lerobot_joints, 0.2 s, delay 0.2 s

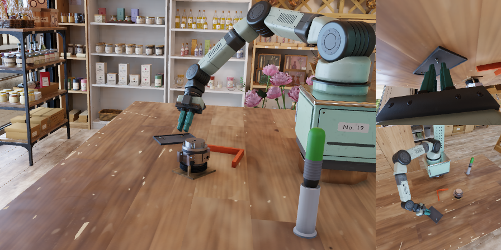R joints 58 76 33 75 0 50 -118, 481 -260 36, 17 57 -80, -96 28 0, 14. Camera 312 1167 430, 10 -96 -26, -99 -11 3
{"j1.pos": 57.9, "j2.pos": 76.5, "j3.pos": 32.8, "j4.pos": 75.0, "j5.pos": 0.1, "j6.pos": 49.8, "j7.pos": -117.7, "grip.pos": 15}

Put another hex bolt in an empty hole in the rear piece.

{"j1.pos": 60.6, "j2.pos": 82.3, "j3.pos": 35.8, "j4.pos": 68.9, "j5.pos": 2.1, "j6.pos": 56.1, "j7.pos": -121.7, "grip.pos": 13}
